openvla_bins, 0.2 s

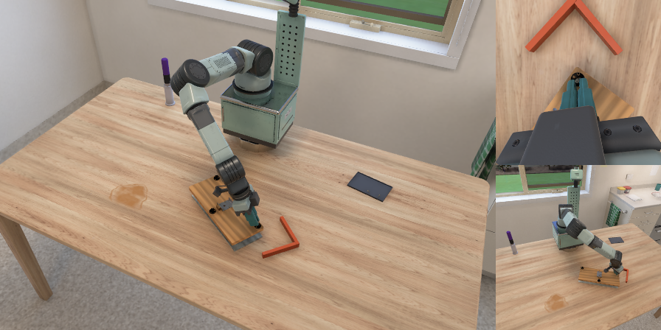R 20 186 1430, 33 76 56, -19 64 -75, 6. Camera 1160, 1 -75 -66

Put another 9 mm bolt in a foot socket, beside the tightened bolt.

128 128 128 128 128 128 66
